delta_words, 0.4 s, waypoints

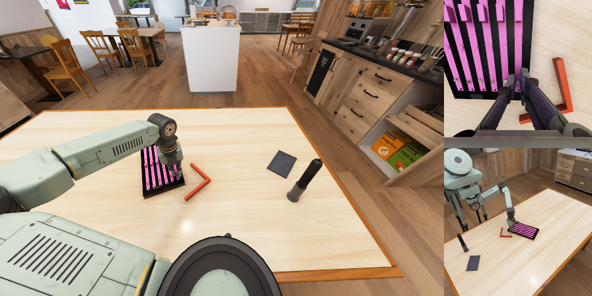R -199 531 382, -3 100 -1, 92 3 39, 8. Base. Head -2 45. Camera 568, 0 71 71, 100 0 0

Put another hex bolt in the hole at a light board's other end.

R up 1 away 1 open 3
